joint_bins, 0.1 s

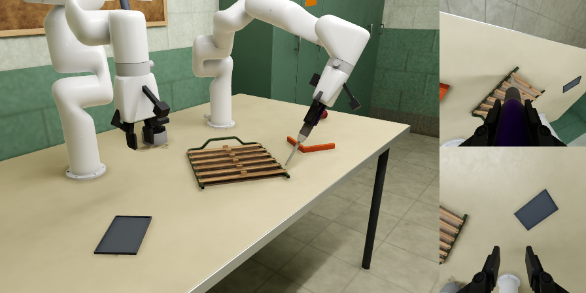R joints -19 -19 15 137 6 62 -8, 429 -351 220, 0 0 -100, 0 -100 0, 40. L joints 39 40 -45 79 49 90 -1, 615 149 187, -23 -39 -89, 22 -91 34, 36. Camera 1127 -812 512, -64 68 -37, 73 68 -2

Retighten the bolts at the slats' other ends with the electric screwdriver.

128 128 128 128 128 128 128 115 128 127 128 128 128 128 128 0
